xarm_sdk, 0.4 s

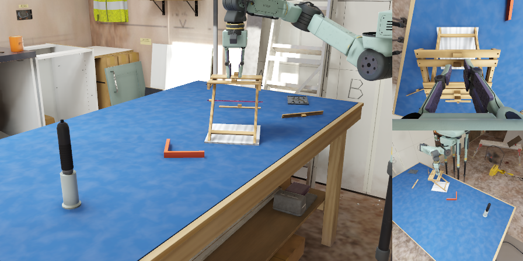R 661 228 237, 0 0 -100, 90 44 0, 26. Base. Camera -122 1554 529, 56 -77 -32, -81 -58 -1
arm.set_servo_cartesian([661.5, 228.4, 236.5, -179.9, 0.2, 116.0])
arm.set_gripper_position(186)
base.move(0.0, 0.0, 0.0)

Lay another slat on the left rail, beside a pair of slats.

arm.set_servo_cartesian([661.5, 228.2, 246.2, -179.7, 0.3, 116.0])
base.move(0.1, 0.1, 0.0)
